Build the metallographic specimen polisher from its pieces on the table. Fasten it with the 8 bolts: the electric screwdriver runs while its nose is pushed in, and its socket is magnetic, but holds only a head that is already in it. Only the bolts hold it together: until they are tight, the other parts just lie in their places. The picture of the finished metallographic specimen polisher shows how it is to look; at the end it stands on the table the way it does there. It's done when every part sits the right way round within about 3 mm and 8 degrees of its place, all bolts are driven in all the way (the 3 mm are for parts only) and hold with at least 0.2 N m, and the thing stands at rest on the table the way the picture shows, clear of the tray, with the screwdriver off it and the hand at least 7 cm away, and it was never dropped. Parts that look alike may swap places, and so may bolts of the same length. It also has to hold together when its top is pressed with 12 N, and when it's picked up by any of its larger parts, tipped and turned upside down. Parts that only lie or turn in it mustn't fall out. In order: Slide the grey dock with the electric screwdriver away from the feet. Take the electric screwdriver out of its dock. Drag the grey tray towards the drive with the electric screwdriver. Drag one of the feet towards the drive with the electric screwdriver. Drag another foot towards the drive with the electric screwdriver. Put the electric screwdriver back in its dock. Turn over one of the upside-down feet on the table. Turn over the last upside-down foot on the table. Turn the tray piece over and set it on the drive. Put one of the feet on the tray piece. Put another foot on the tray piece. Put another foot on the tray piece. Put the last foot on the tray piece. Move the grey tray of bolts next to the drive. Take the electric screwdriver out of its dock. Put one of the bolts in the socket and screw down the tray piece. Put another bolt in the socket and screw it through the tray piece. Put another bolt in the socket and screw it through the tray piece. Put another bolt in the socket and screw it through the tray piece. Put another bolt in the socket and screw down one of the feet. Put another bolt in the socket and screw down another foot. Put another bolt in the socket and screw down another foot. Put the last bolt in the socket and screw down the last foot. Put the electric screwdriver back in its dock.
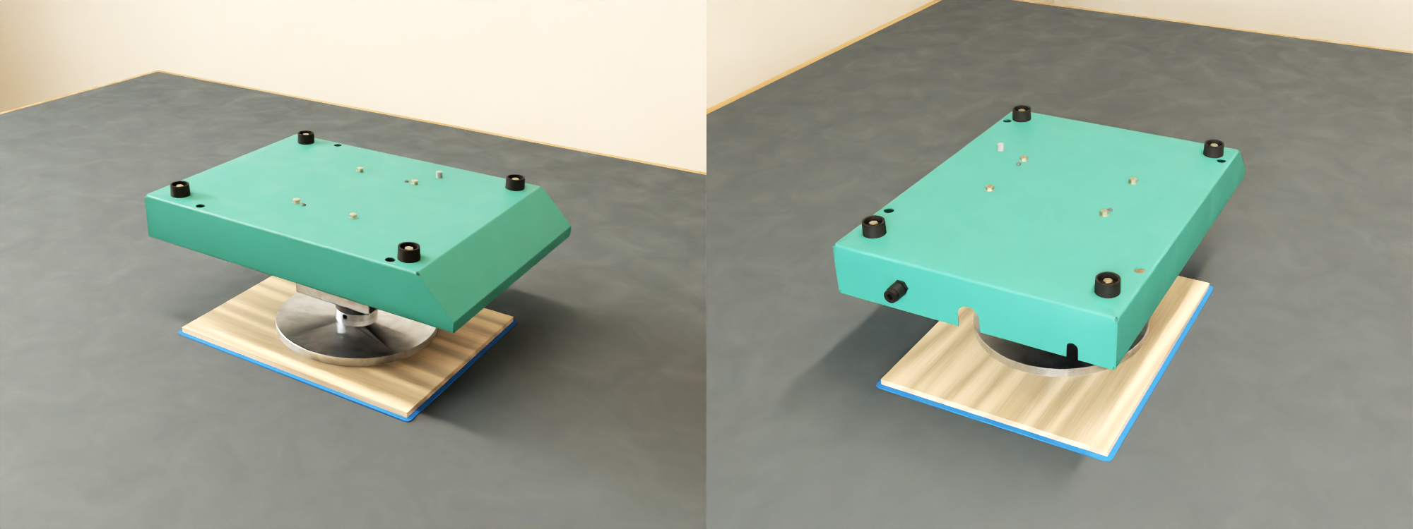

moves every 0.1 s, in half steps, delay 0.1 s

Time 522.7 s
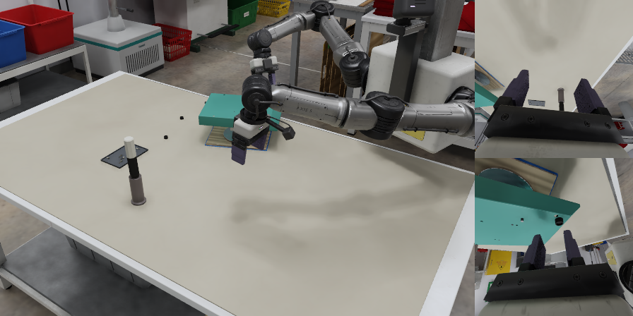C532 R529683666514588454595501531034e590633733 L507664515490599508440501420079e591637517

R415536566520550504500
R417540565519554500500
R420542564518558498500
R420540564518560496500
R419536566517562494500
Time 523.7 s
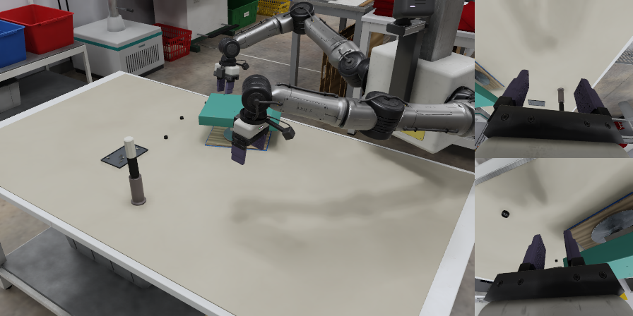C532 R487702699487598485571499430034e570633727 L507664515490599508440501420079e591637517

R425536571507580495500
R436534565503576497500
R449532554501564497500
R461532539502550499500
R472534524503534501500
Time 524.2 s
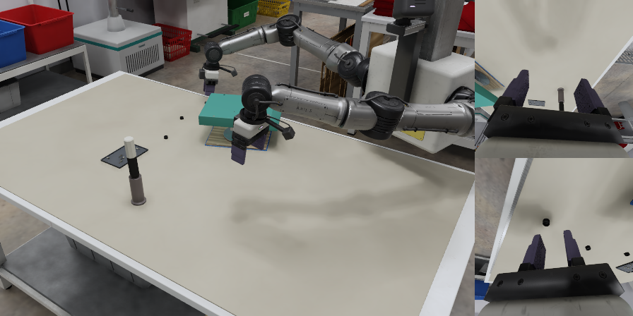C532 R470711715486599497515499401034e557644722 L507664515490599508440501420079e591637517

R485534512503518501500
R495530504
R501518502
hold
hold
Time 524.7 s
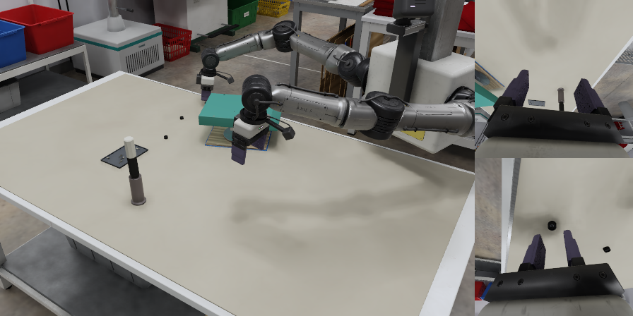C532 R467718718486599500503500400034e553649720 L507664515490599508440501420079e591637517

hold
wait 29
R500506500500500500497
R500516500500500500496
R498526501500500500509
R496526501500500500497
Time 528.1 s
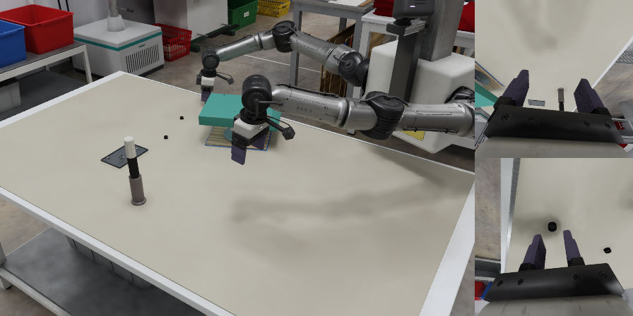C532 R467719718485599500503500400030e552650719 L507664515490599508440501420079e591637517

R496522501
R498518501
R497512499
R499506498500500500497
hold
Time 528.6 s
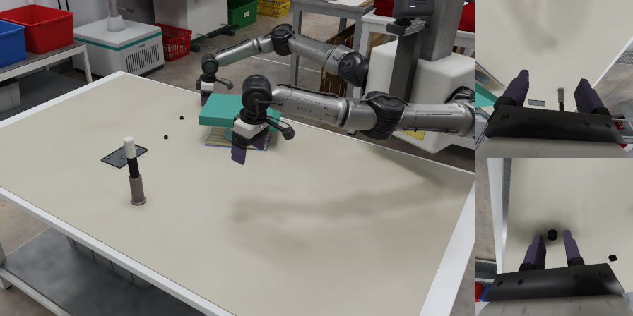C532 R467724718486599500503500400033e551653718 L507664515490599508440501420079e591637517

hold
R499500503500500500497
R498500501500500500497
R500500500
hold
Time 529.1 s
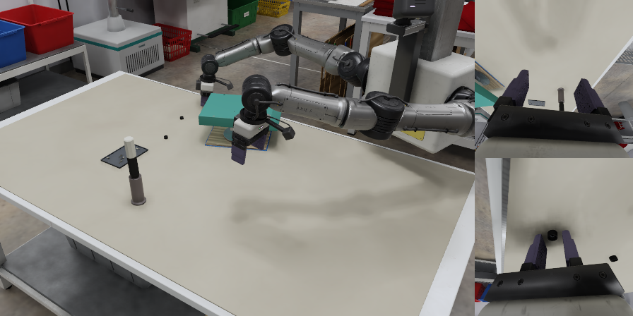C532 R466725718485599500503500400030e551653718 L507664515490599508440501420079e591637517

R500500500500500500497
R500500500
hold
R500500500500500500509
hold
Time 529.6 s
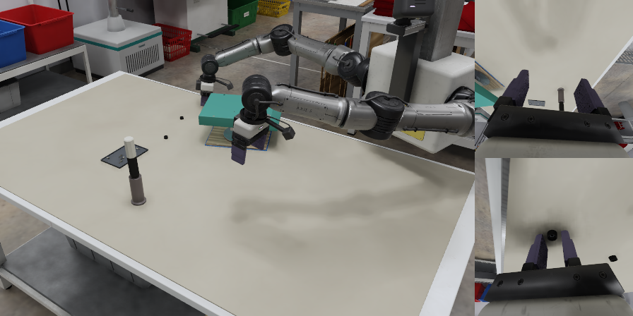C532 R466725718485599500503500400024e551653718 L507664515490599508440501420079e591637517

R500500500500500500497
hold
hold
hold
R500500500500500500497
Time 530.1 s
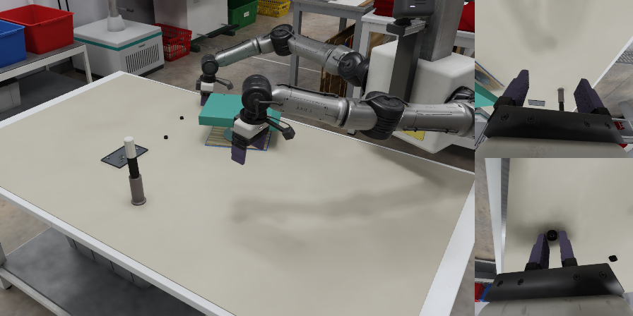C532 R466725718485599500503500400021e551653718 L507664515490599508440501420079e591637517

hold
R500500500500500500497
hold
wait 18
R500498500
R500488500
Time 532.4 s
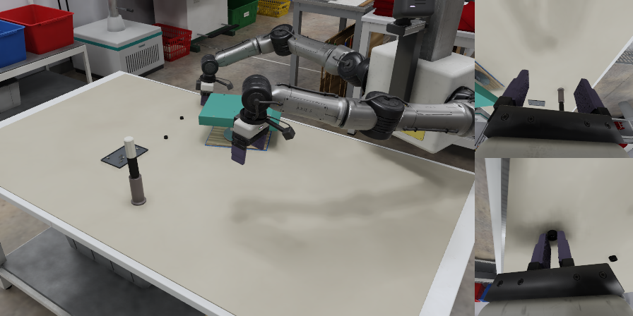C532 R466725718485599500503500400016e551653718 L507664515490599508440501420079e591637517

R500474500
R501456497500498500500
R501438491499496498500
R506432468497488499500
R512436443495480498500
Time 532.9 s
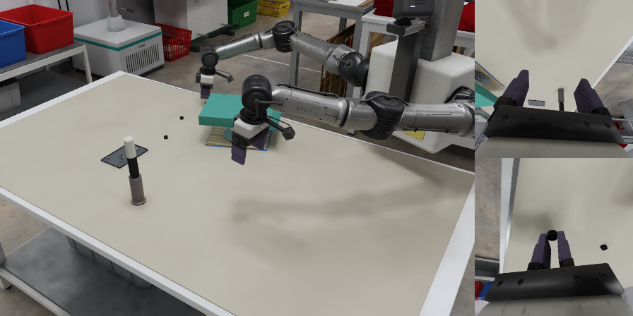C532 R467714716486599499506500400016e552649719 L507664515490599508440501420079e591637517

R517440428495472498500
R522438423495468498500
R521440421495468498500
R520442419497468499500
R520442417500468500500
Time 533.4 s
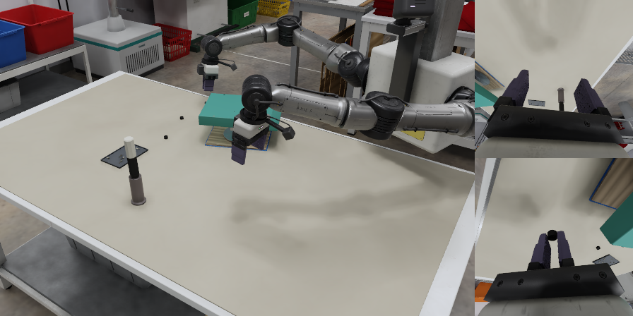C532 R472698697489599492531496405016e556644721 L507664515490599508440501420079e591637517

R522442418501470502500
R522446423501470502500
R521448425503472503500
R515472440503478503500
R510502456503484503500
